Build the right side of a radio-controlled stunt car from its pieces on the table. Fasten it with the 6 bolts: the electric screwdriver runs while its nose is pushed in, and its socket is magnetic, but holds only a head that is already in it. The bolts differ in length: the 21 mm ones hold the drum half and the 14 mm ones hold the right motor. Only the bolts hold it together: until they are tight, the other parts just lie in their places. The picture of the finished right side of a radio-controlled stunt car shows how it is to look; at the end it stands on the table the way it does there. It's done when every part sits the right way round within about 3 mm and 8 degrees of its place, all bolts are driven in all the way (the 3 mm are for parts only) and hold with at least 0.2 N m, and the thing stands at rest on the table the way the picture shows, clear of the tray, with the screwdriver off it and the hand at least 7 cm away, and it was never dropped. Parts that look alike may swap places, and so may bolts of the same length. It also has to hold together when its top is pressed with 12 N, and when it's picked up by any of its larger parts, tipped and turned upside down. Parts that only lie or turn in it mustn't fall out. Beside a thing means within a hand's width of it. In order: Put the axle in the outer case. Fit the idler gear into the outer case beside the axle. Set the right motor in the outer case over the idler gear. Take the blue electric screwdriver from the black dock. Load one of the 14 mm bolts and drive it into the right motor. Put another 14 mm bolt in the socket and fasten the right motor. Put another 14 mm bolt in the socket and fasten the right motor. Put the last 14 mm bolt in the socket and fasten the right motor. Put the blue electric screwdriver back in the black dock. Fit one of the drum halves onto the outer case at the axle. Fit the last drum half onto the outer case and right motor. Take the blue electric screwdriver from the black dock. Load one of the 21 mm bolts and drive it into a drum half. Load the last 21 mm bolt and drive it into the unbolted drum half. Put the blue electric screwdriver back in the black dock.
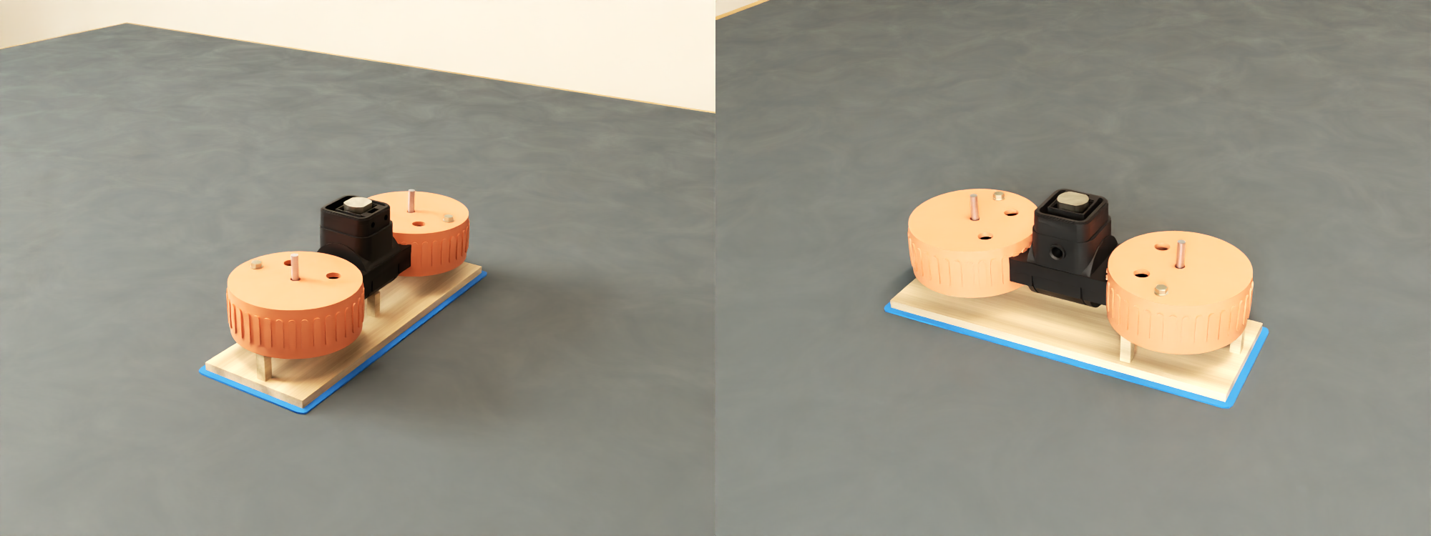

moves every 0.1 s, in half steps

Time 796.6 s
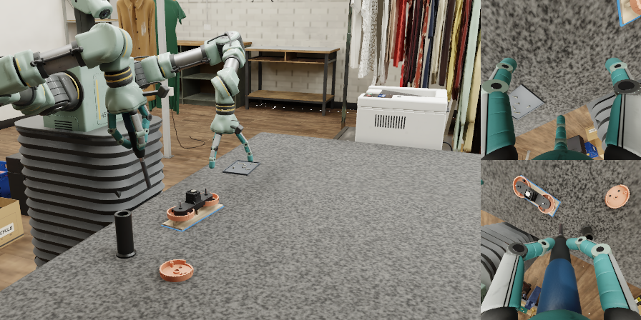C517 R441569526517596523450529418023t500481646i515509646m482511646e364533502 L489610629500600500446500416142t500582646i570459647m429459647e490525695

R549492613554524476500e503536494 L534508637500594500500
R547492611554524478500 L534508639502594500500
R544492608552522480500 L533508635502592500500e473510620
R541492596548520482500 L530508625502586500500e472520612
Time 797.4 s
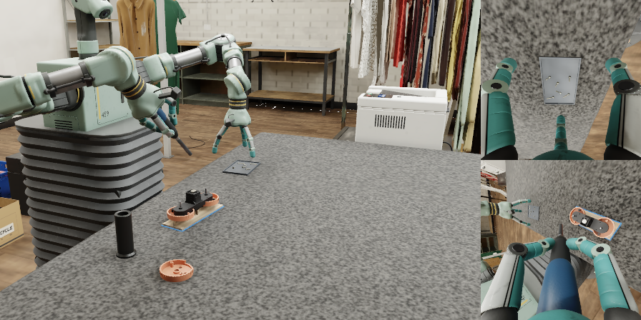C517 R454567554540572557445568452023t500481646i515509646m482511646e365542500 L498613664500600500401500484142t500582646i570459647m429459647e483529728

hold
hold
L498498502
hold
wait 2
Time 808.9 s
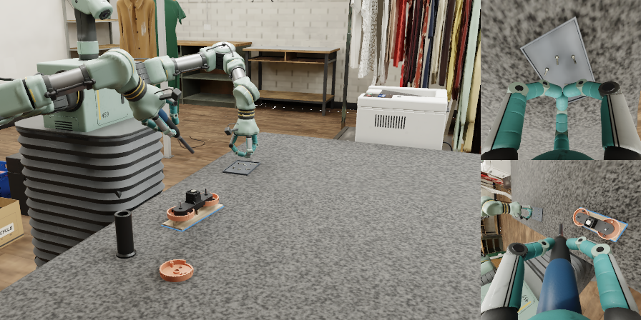C517 R454567556541570558445570454023t500481646i515509646m482511646e365543500 L505623673500600500404500528002t500513630i507497631m493498631e482536734

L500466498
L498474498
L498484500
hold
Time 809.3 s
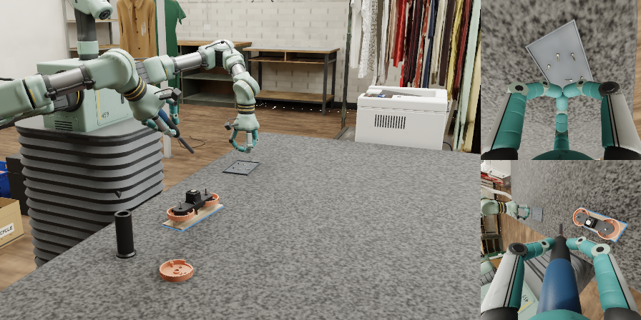C517 R454567556541570558445570454023t500481646i515509646m482511646e365543500 L505619673500600500404500528002t500513630i507497631m493498631e481534734

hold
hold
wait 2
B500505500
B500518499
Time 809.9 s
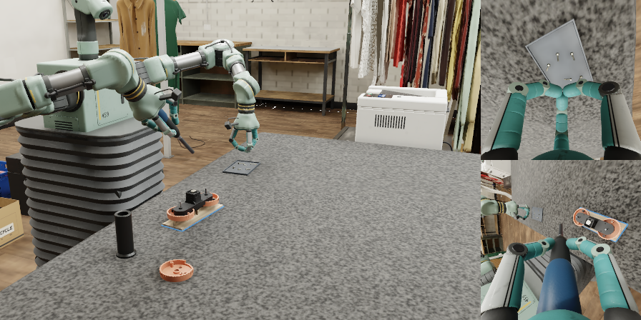C517 R454568556541570558445570454023t500481646i515509646m482511646e365543501 L505619673500600501404500528002t500513630i507497631m493498631e481534735

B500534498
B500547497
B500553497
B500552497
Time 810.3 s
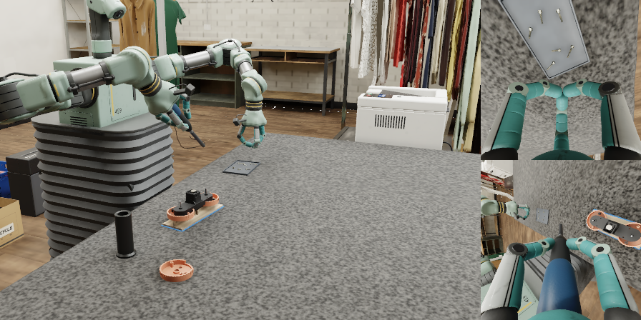C517 R462567575541571558445570454023t500481646i515509646m482511646e372543516 L514619691500600500404500528002t500513630i507497631m493498631e488534750

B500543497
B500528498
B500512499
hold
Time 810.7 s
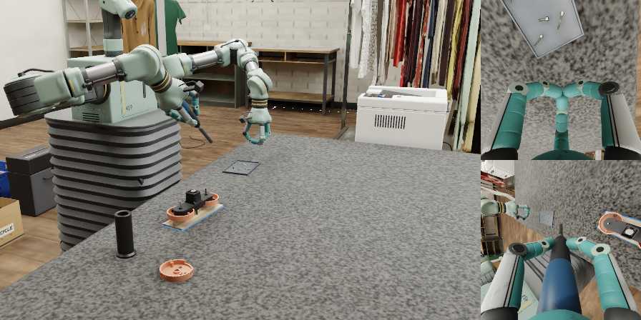C517 R465567583541571557444570455023t500481646i515509646m482511646e375543528 L518619700500600500404500529002t500513630i507497631m493498631e494534760

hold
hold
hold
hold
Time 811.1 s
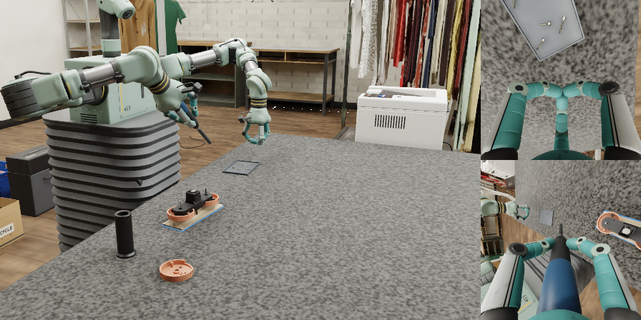C517 R465567582542570558445570455023t500481646i515509646m482511646e375543528 L517619699500600500404500529002t500513630i507497631m493498631e494534760

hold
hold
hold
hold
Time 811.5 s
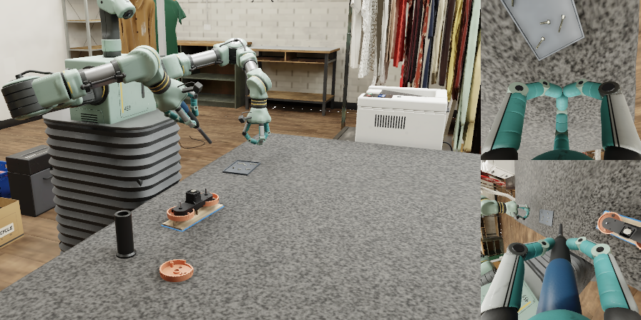C517 R465567582542570558445570455023t500481646i515509646m482511646e375543528 L517619699500600500404500529002t500513630i507497631m493498631e494534761

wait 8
L498498500500498500500
L498498500500492500500t500500501i499499499m501499499
L496498498500482500500t500501502i503497501m497496501
L496500496500464500500t500502502i505496502m495495502
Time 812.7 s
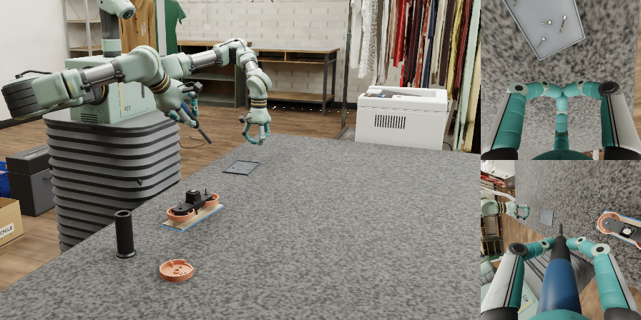C517 R465567582542570558445570455023t500481646i515509646m482511646e375543528 L517619699500600500403500526003t500513631i507497631m493497631e494534760

L493500493500446500500i505496502m495496502
L493502489500426500500t500501501
L490502487500412500500
L490502487500404498500
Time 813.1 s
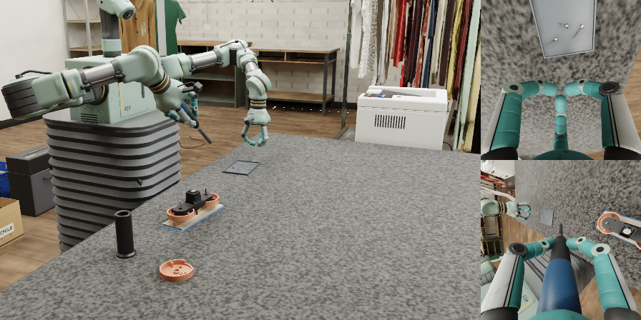C517 R465567582542570558445570455023t500481646i515509646m482511646e375543528 L516619697499600501400500493012t500515633i512493632m488493632e495536760

L488502487500400498500
L488504487498398500500
L490504485498398500500
L492506485498398500500
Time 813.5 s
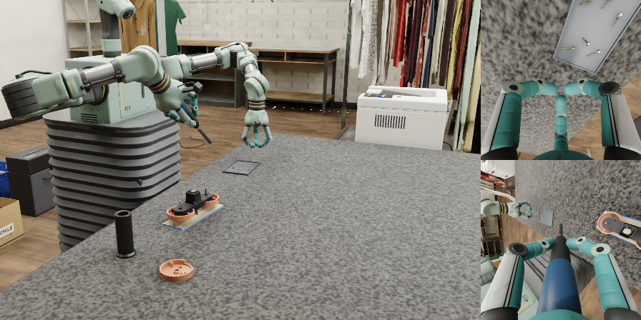C517 R465567582542570558445570455023t500481646i515509646m482511646e375543528 L515620695500600500418500443012t500515633i512493633m488493633e496538759

L492504485500398500500
L490504485500398500500
L490504485500398500500e508512485
L488504485500398498500
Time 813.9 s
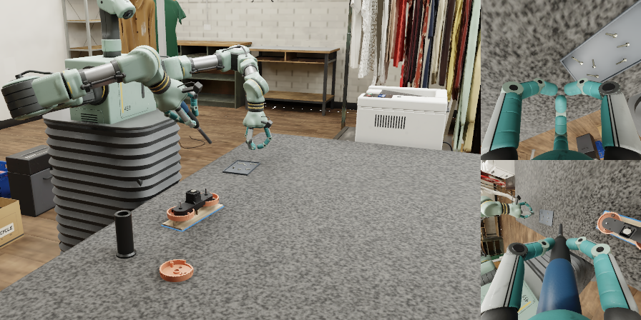C517 R465567582542570558445570455023t500481646i515509646m482511646e375543528 L514621692500600500459500409012t500515633i512493633m488493633e497541758

L488504485500398498500
L490504485500398500500
L490504485500398500500
L490504487500398500500
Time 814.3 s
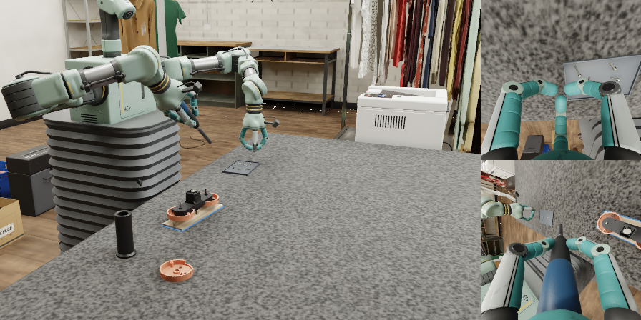C517 R465567582542570558445570455023t500481646i515509646m482511646e375543528 L513622690500600500512500401012t500515633i512493633m488493633e498543756

L490504485500398500500
L490504487500398500500
L492504485498398500500
L492504485500398498500
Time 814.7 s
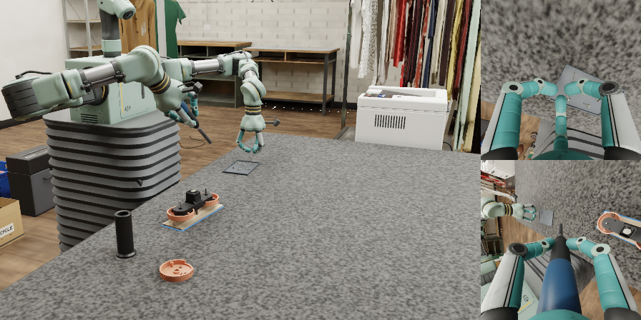C517 R465567582542570558445570455023t500481646i515509646m482511646e375543528 L512623688500600500561500421012t500515633i512493633m488493633e499547755

L490504485500398498500
L490504485500398500500
L490504485500398500500
L490504485500398500500e506518485
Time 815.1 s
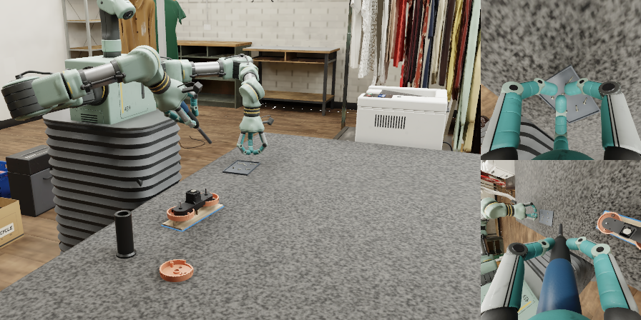C517 R465567582542570558445570455023t500481646i515509646m482511646e375543528 L510624685500600500593500464012t500515633i512493633m488493633e500550753

L488504487500398500500
L490502485500398500500
L488502487500398500500
L490502485500398500500
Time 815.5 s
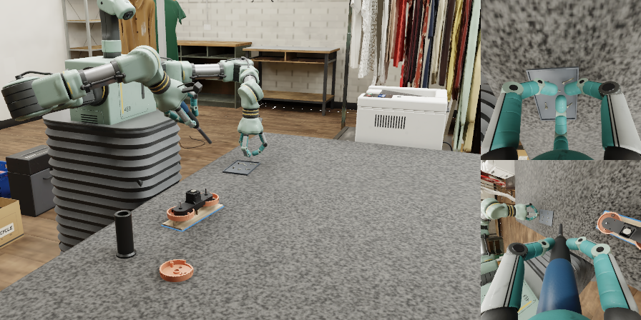C517 R465567582542570558445570455023t500481646i515509646m482511646e375543528 L509625683500600501599500517012t500515633i512493633m488493633e500553751

L490504485500398498500
L490504485500398500500
L490504485500398500500
L490504487498398500500
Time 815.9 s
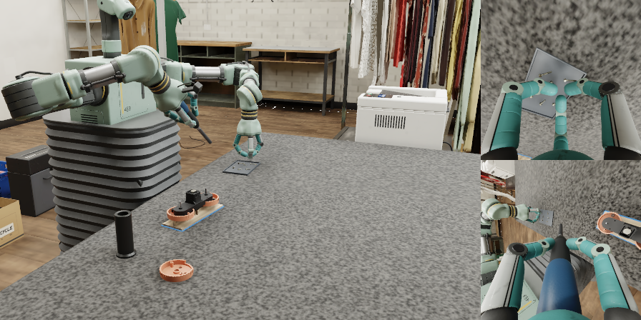C517 R465567582542570558445570455023t500481646i515509646m482511646e375543528 L508626680500600501576500565012t500515633i512493633m488493633e501558749

L490504487500400500500
L490504487500408500500
L493504489500418500500
L493502491500438500500
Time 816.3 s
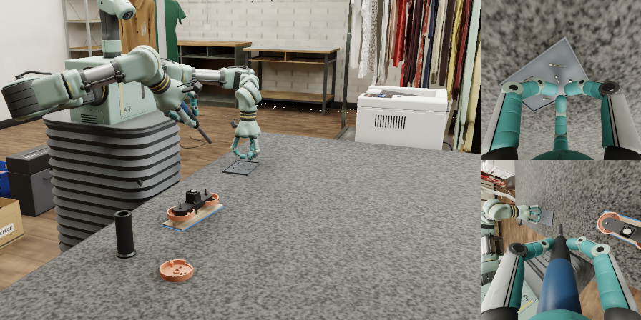C517 R465567582542570558445570455023t500481646i515509646m482511646e375543528 L506627678499600501535500594012t500515633i512493633m488493633e501562747

L495500494500456498500
hold
hold
hold
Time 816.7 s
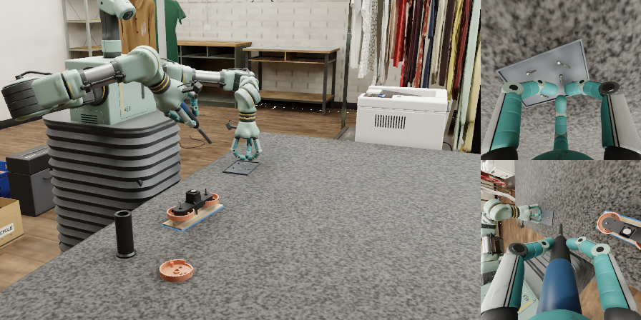C517 R465567582542570558445570455023t500481646i515509646m482511646e375543528 L506627677500600501517499599012t500515633i512493633m488493633e501564747

hold
hold
hold
hold
hold
hold
hold
hold
hold
hold
hold
hold
Rm531480476
hold
hold
hold
hold
Ri471484478
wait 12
L498502502
L500504500498500500500
Rt500523487 L500508500
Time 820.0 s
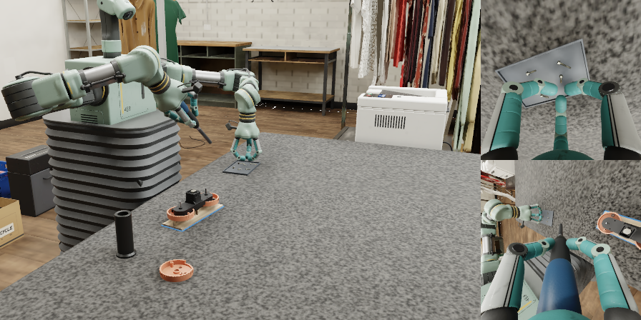C517 R465567582542570558445570455023t500481646i515510646m482511646e375543528 L506628677500600500517500599012t500515633i512493633m488493633e501564747

L500510502
L498512502
L498514504
L498514502
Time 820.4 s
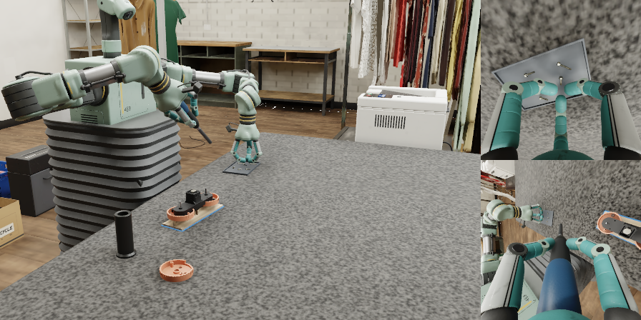C517 R465567582542570558445570455023t500481646i515510646m482511646e375543528 L506630677500600500517500599012t500515633i512493633m488493633e501565747

L500512502
L500512502
L498512502
L496510502
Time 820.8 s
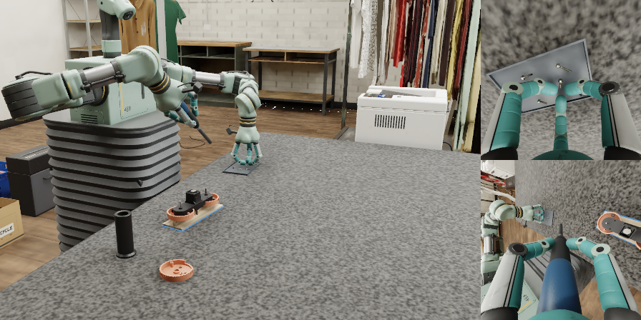C517 R465567582542570558445570455023t500481646i515510646m482511646e375543528 L506632677500600500517500599012t500515633i512493633m488493633e501567747

L496508502
hold
L498504502
hold
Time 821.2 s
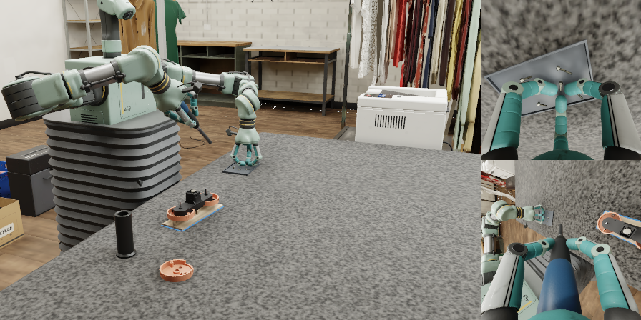C517 R465567582542570558445570455023t500481646i515510646m482511646e375543528 L506633677500600500517500599012t500515633i512493633m488493633e501568747

L498502502
L498502500
L498502500
L498502500
L498504500
hold
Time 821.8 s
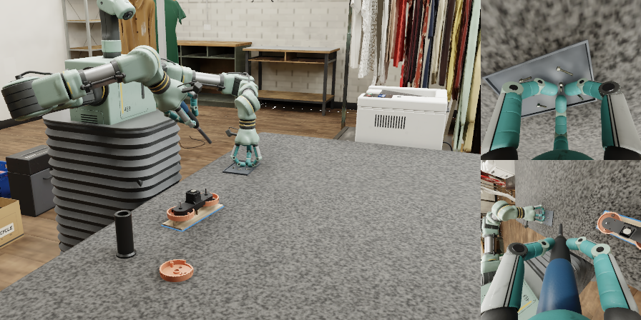C517 R465567582542570558445570455023t500481646i515510646m482511646e375543528 L506634677500600500517500599012t500514632i512493632m488493632e500568747

L498498502m499499500
hold
Lm499499501
Li501500501
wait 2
Li499500500m500500501
Lt500495500i496502500m504502500
hold
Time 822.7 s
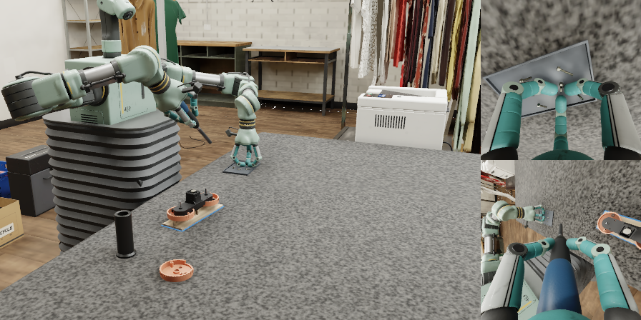C517 R465567582542570558445570455023t500481646i515510646m482511646e375543528 L506634677500600500517500599011t500514633i512493633m488493633e500568747

Ri471483478 Lt500495500i496503500m505503500
Lt500495500i496503500m504503500
Lt500495500i496503500m504502500
Li496502500m504502500
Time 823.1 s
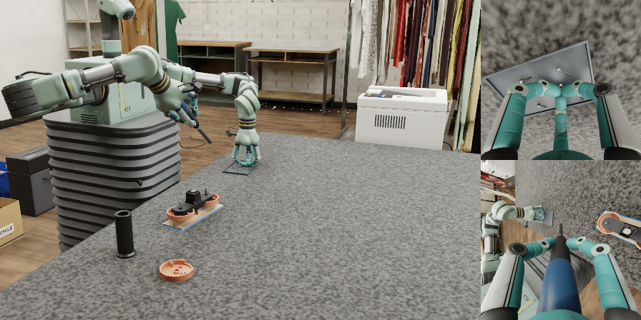C517 R465567582542570558445570455023t500481646i515509646m482510646e375543528 L506634677500600500517500599000t500507633i507496633m493496633e500568747

Lt500499499i497501498m503501498
Lt500498497i495503496m504503496
Li496503495
Lt500495497i494504496m506504496
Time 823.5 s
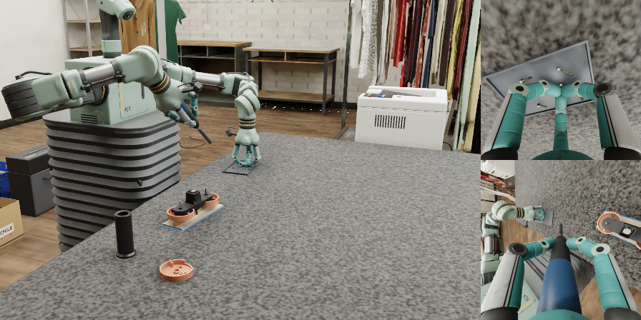C517 R465567582542570558445570455023t500481646i515509646m482510646e375543528 L506634677500600500517500599000t500508633i507496633m493496633e500568747

hold
hold
Le498516498
hold
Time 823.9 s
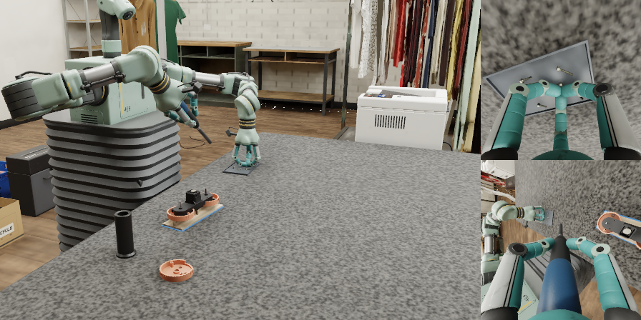C517 R465567582542570558445570455023t500481646i515509646m482510646e375543528 L506634677500600500517500599000t500508633i507496633m493496633e500568747

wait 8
Ri471484478
hold
hold
hold
hold
hold
R496496498
